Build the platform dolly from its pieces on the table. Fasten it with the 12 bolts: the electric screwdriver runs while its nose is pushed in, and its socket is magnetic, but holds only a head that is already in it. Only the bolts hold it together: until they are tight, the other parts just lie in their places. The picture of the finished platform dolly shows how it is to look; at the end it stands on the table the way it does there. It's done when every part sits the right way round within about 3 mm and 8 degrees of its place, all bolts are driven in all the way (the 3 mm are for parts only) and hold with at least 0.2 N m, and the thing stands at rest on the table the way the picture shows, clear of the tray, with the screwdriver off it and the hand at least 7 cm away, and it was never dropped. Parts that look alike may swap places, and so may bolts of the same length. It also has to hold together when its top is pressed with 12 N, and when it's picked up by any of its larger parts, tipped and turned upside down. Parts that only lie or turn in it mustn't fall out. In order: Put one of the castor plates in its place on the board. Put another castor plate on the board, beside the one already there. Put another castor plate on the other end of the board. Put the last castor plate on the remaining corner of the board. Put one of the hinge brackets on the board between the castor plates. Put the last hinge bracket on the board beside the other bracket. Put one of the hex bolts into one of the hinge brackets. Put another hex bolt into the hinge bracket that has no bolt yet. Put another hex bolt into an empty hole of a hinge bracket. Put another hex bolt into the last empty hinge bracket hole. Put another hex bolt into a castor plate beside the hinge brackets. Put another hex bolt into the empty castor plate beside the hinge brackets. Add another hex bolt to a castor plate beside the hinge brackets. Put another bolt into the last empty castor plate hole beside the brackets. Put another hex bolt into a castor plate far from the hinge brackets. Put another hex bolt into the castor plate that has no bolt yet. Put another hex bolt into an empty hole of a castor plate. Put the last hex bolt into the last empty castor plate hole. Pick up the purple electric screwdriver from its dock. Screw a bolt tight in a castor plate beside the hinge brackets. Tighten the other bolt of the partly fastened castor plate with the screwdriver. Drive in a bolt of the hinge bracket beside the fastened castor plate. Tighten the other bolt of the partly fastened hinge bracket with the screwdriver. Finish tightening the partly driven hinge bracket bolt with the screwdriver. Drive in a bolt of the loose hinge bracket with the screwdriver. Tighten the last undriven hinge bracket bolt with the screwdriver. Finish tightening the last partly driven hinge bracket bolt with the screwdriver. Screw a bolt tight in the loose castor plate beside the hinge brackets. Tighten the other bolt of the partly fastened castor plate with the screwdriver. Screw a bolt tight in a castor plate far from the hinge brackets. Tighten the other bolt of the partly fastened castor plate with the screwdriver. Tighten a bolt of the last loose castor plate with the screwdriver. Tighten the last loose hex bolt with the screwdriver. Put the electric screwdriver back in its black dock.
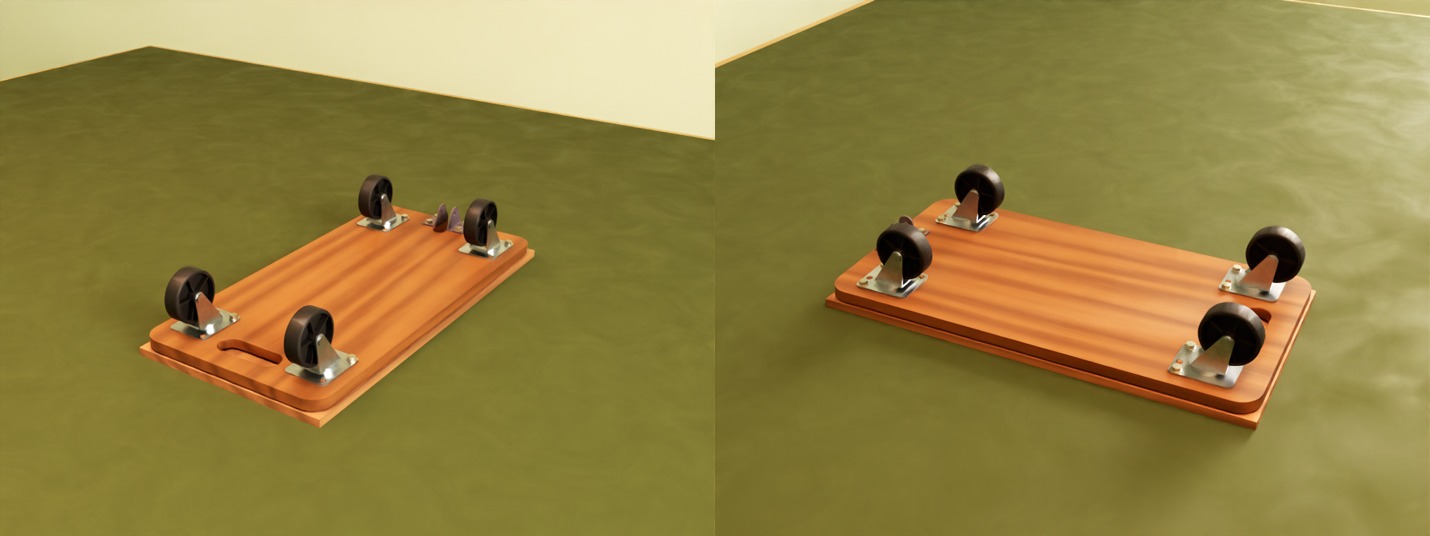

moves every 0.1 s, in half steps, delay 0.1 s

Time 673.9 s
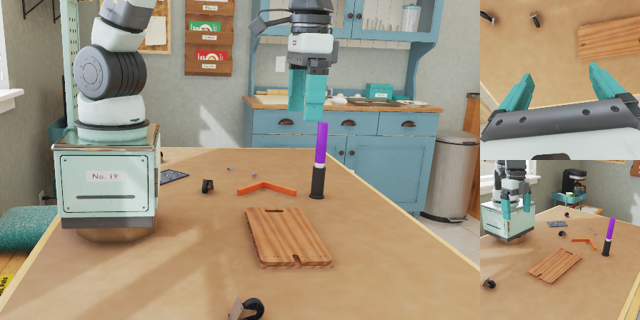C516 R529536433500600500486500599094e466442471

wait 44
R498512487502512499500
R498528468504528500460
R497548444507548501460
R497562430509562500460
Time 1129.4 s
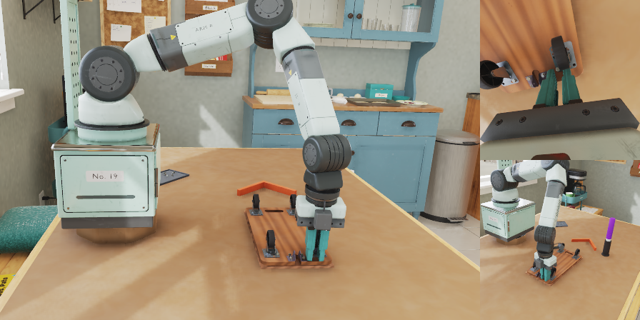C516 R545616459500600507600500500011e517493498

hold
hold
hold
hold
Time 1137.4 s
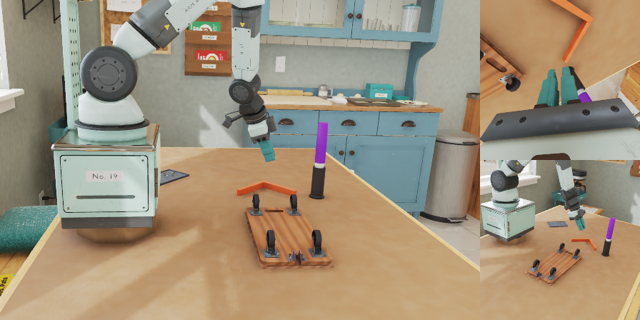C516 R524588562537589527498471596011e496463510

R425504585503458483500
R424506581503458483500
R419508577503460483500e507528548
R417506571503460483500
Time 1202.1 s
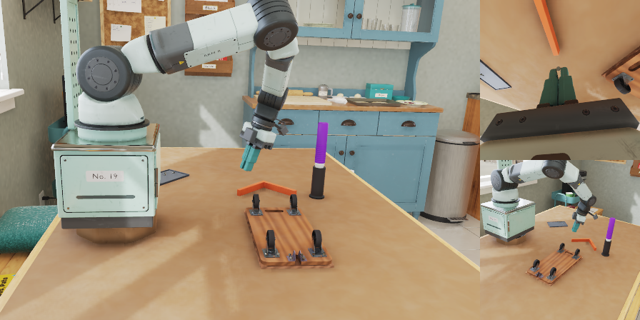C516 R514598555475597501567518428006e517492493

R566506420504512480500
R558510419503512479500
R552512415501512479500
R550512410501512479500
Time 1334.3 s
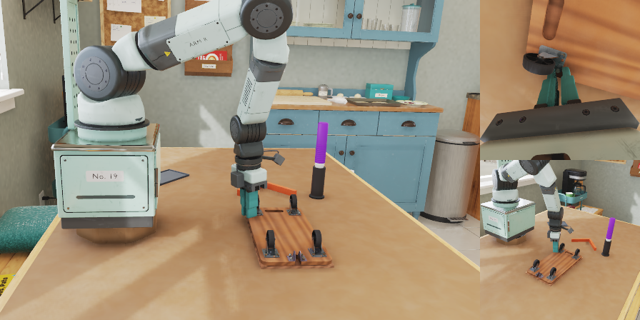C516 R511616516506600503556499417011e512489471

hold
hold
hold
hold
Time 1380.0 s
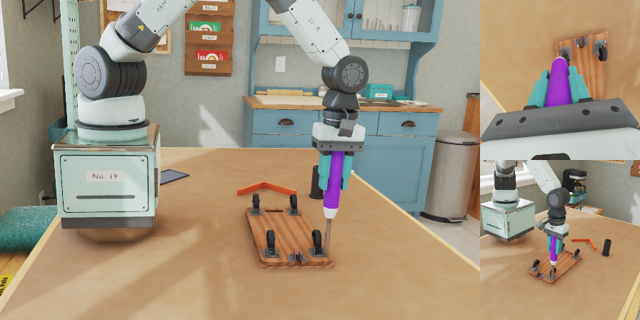C516 R552578464499600499401499489032e491465457

hold
hold
hold
hold
hold
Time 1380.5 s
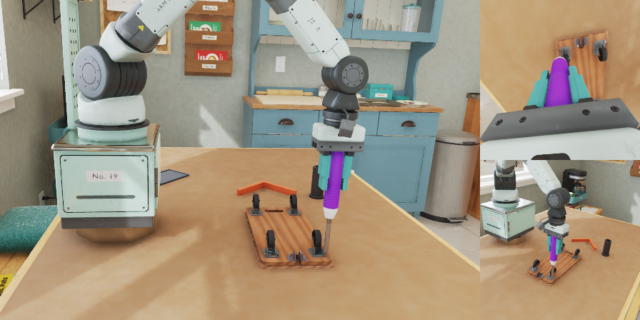C516 R552578464499600499401499489032e491465457

R500502500
R499504498
R499508498
hold
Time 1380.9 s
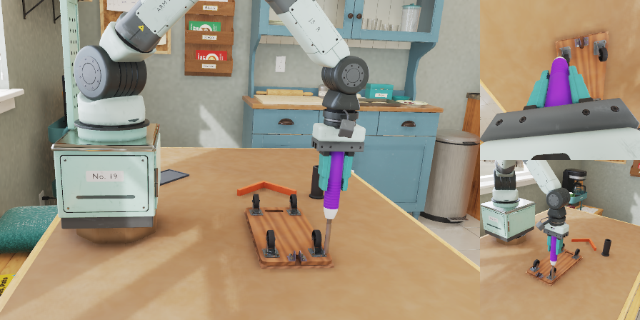C516 R552578464500600499401499489032e492465457

hold
hold
R498506501
hold
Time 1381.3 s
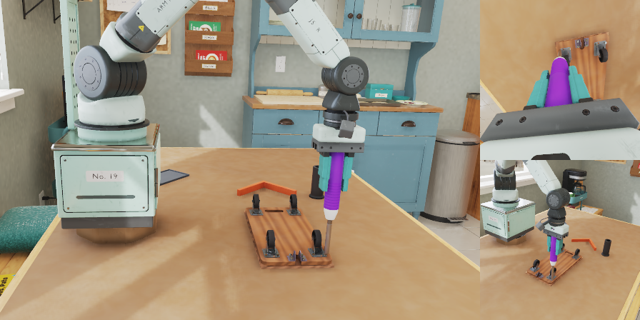C516 R552578463500600498401499489032e492465457

hold
R499506503
R499508503
R501506502
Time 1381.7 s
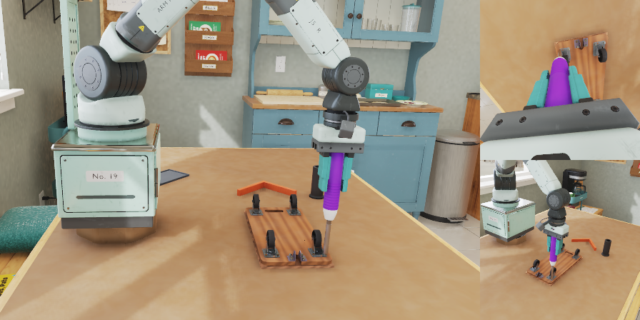C516 R552579464499600499401499489032e492466457

R500504500
hold
R500506500
hold
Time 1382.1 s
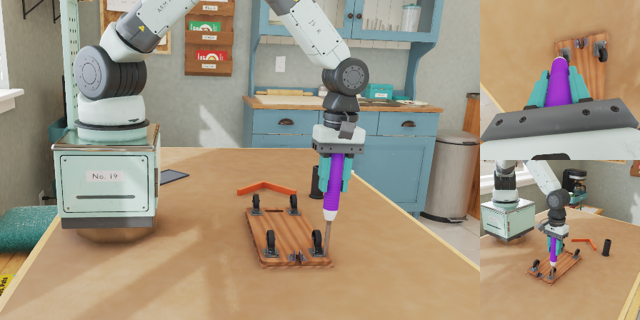C516 R552579463499600499401499489032e492466457

hold
hold
hold
hold
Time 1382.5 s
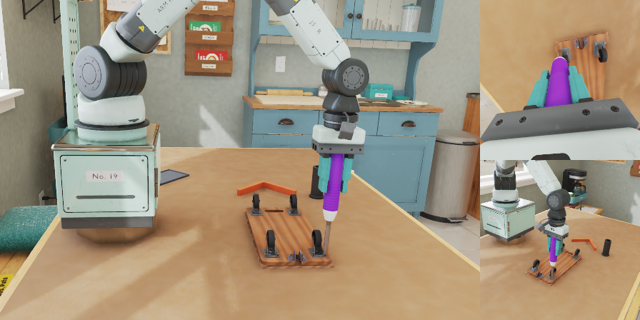C516 R552579463499600498401499489032e492466457

hold
hold
Re503498512
hold
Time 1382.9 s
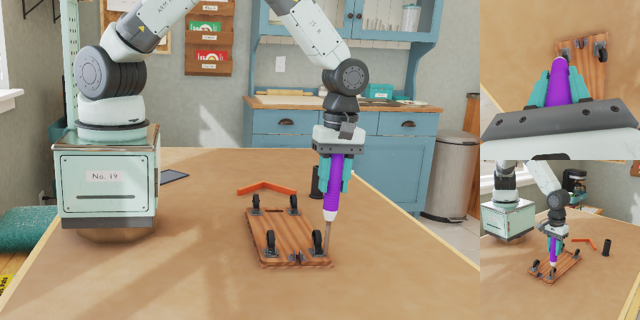C516 R552579463499600499401499489032e492466458

hold
R501506502
hold
hold
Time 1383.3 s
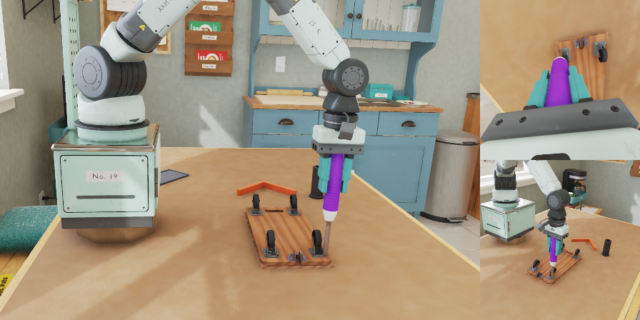C516 R552579463499600498401499489032e493465459

R500506500
hold
hold
hold
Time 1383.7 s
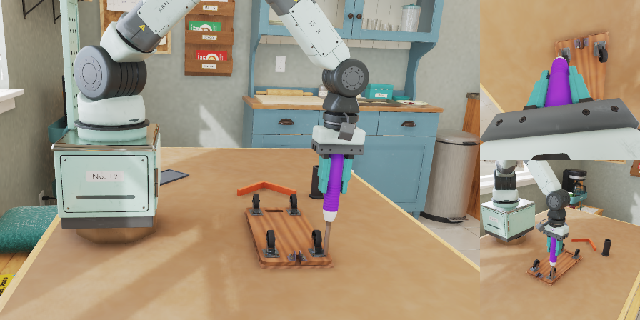C516 R552579463499600499401499489032e493465459

hold
R501506502
hold
hold
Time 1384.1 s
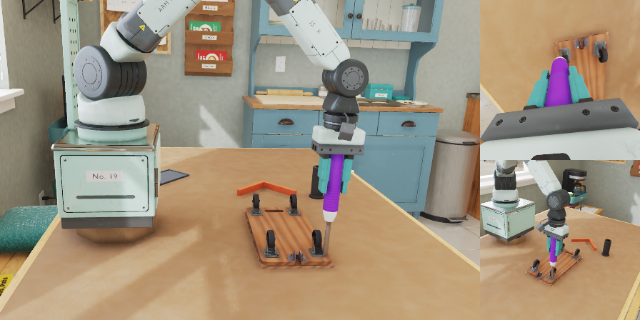C516 R552579463499600498401499489032e493465459

R500506500
hold
hold
R501506502
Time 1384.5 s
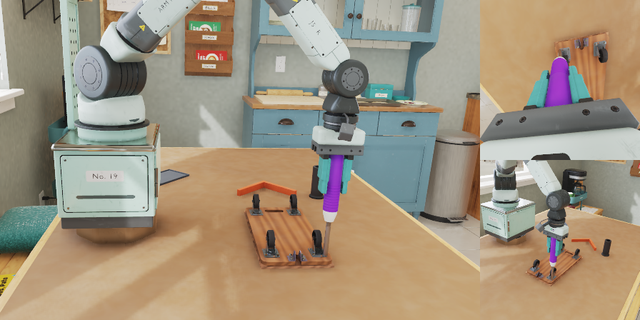C516 R552580463499600499401499489032e493466459

hold
hold
hold
hold
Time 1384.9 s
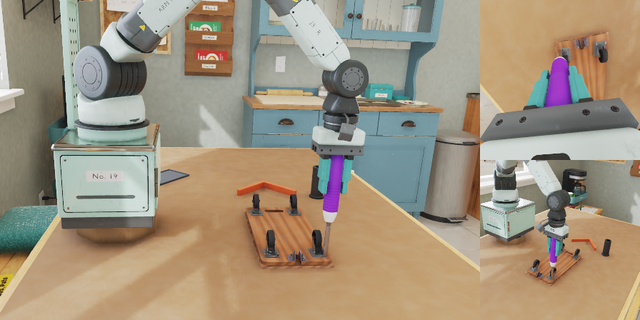C516 R552580463499600498401499489032e493466459

hold
Re503500507
hold
hold
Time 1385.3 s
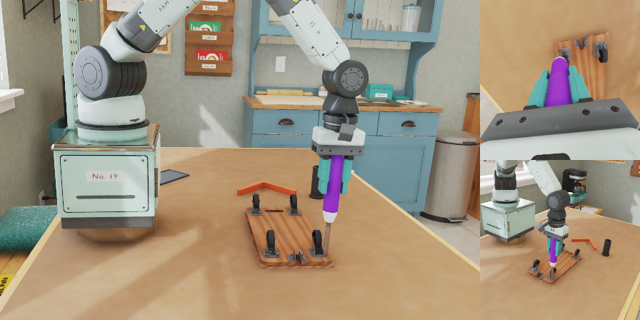C516 R552580463499600499401499489032e493465460

R500506500
hold
hold
R501506502
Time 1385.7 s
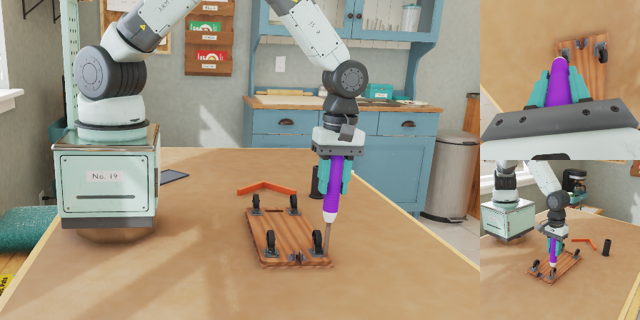C516 R552580463499600499401499489032e493465460

hold
hold
hold
hold
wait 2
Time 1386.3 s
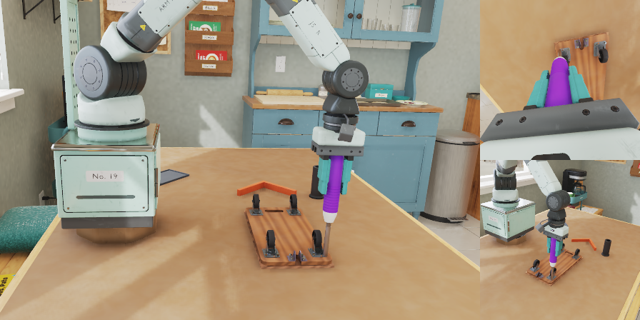C516 R552580463499600499401499489032e493465460

hold
hold
hold
hold
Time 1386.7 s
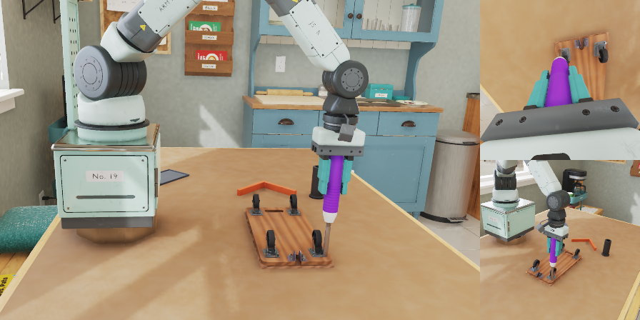C516 R552580463499600499401499489032e493465460

hold
hold
hold
hold
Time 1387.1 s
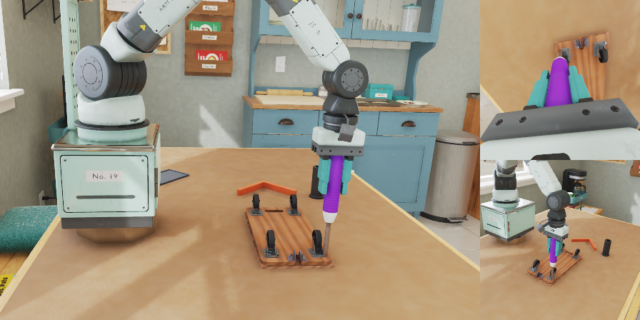C516 R552580463499600499401499489032e493465460

hold
hold
hold
hold
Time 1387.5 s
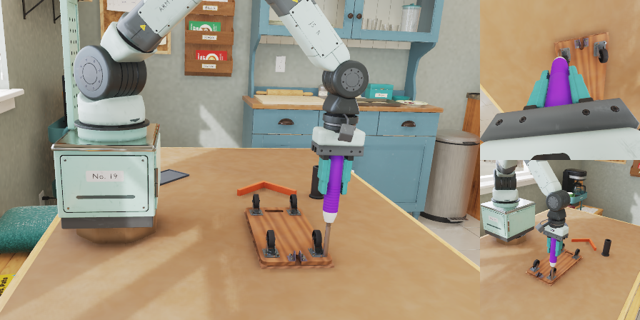C516 R552580463499600499401499489032e493465460

R495506498502500495500
R483502493505500487500
R474500488508500480500
R471500485509500478500
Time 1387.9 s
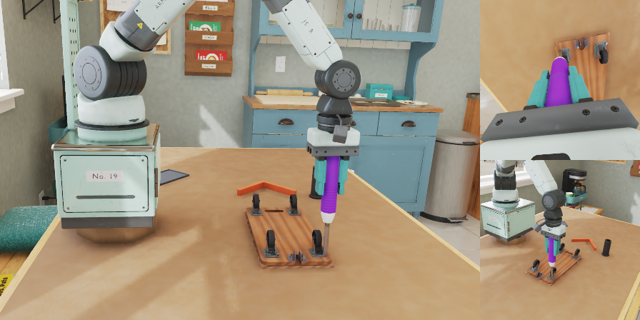C516 R549580462507600503401508489032e488462457

R472502487507500479500
R472504489507500481500
R475506490507500481500
R476508492506500484500
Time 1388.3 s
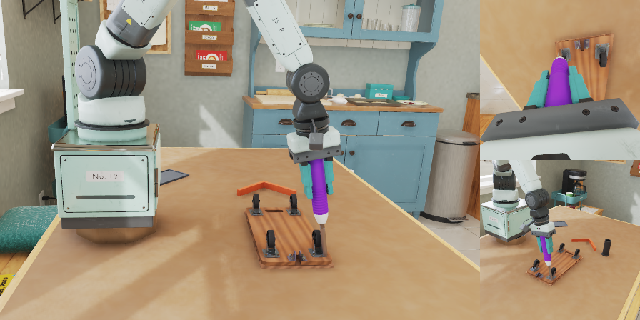C516 R543580460523597509403524490032e480459450

R477506493506500484500
R479508493504500485500
R481508493505500487500
R484506494506502488500
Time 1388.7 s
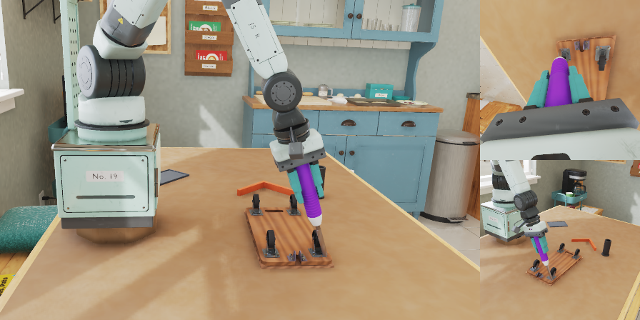C516 R538582458536592514408538492032e474459445

R488504494505500491500
R491498495502500495500
R495494498501500497500
hold
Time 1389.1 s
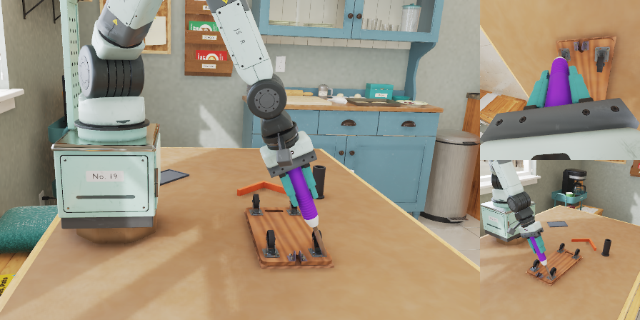C516 R537582457540591515409541492032e471459442

hold
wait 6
R500498500501500497500
hold
R498498501500500500500
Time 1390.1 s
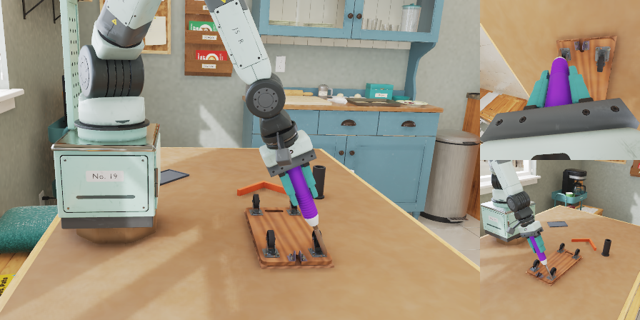C516 R537582457541590515410542493032e470459441

hold
hold
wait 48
R502498499
R504494498498500505500
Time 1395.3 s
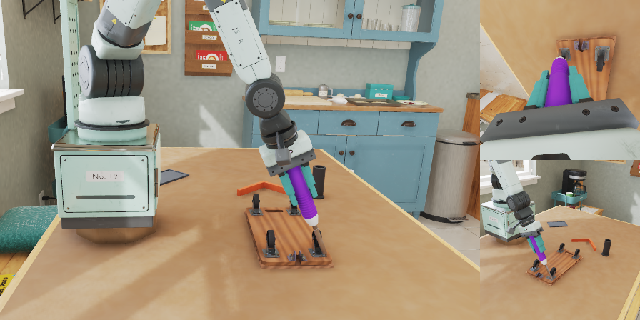C516 R537582457540590515409541492032e471459441

R509486500496500511500
R518478505493500521500
R523476511488500530500
R528476513485500538500
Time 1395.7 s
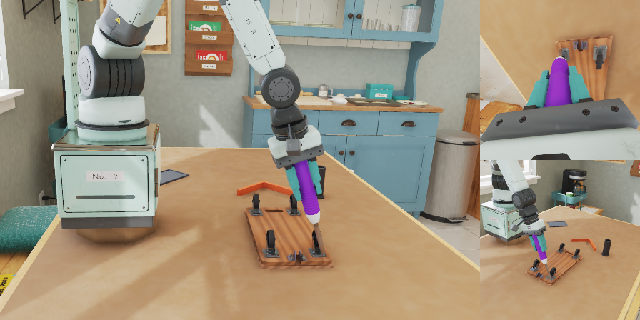C516 R540578458526596510404527491032e475457448

R531478514485500538500
R526486516487500533500
R516494515490500525500
R510500511494500514500
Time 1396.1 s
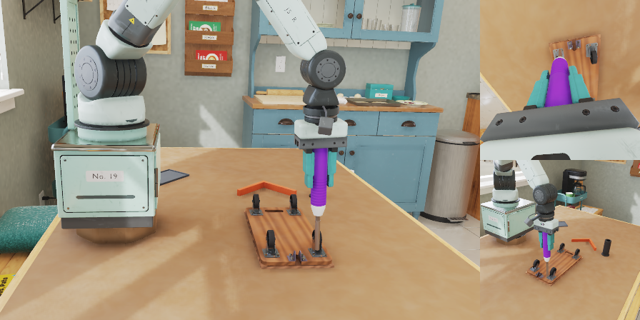C516 R545575461502600501401502489032e485459457

R504502505
R502504504498500501500
hold
R500502500
